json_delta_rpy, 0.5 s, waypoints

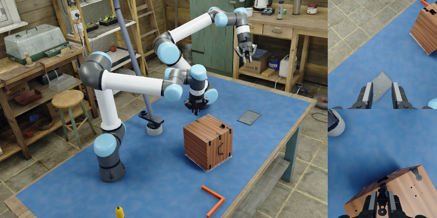R 337 5 285, -25 21 -95, 65 76 0, 14. L 396 449 415, 41 -38 -83, -70 -71 -2, 26. Camera 1166 -1089 1183, -59 60 -54, 75 65 -10

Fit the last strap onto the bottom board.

{"right": {"position": {"x": -30.6, "y": -55.6, "z": -20.0}, "rotation": {"roll": -5.6, "pitch": -9.8, "yaw": 26.1}, "grip": 0.12}, "left": {"position": {"x": 0.6, "y": 4.0, "z": -2.7}, "rotation": {"roll": 0.1, "pitch": 0.1, "yaw": 0.1}}}
